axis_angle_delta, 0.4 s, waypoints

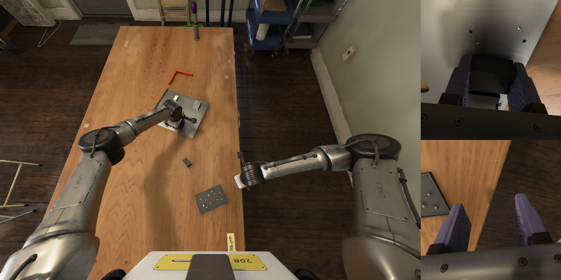R 279 -152 98, -1 -1 -100, 41 -91 0, 56. L 602 185 26, 0 0 -100, -92 38 0, 44. Base. Head 0 69. Camera 216 0 778, 36 0 -93, 0 -100 0

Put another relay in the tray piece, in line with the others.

right position: 0.0 0.0 0.0; rotation: -0.67 -0.58 0.45 0.1
left position: 0.0 0.0 0.1; rotation: 0.24 0.97 0.10 0.1; gripper: 5.6
